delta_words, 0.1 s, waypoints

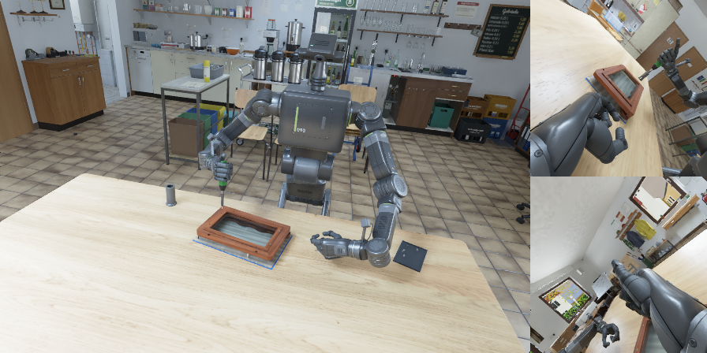R -61 514 1067, 93 -7 -36, -36 -19 -91, 0, tips 65 95 79, 22 43 72, 5 38 68, -11 36 68, -27 37 70. L 250 697 937, -29 25 93, 93 -16 33, 4, tips 18 -33 106, 18 -61 108, 6 -43 74, -10 -40 66, -21 -39 59. Base. Camera 779, 3 45 89, 100 -7 0

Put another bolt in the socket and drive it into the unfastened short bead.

R left 7 down 16 away 1 tipaway 1 cw 1t499501500i500501497m499502495r500502495l500501498 L right 0 tipaway 0 close 1t500499500i500500499m500500499r500500500l500500500 B500501500
